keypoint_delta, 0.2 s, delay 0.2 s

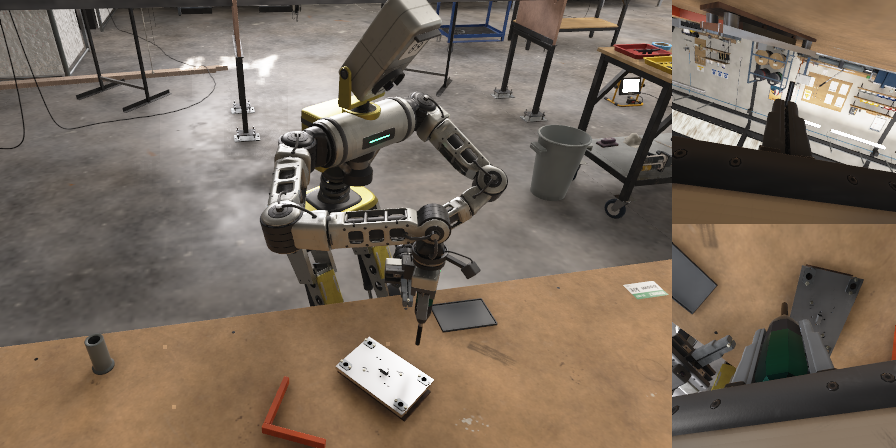R 200 730 764, 3 100 -1, -30 0 -95, 35. L 192 835 894, -8 12 -99, 100 0 -8, 2. Base. Camera 925, 1 57 82, 100 -2 0

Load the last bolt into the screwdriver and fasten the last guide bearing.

R496464581496500492501500511 L500500500496500501505500500 B500500500
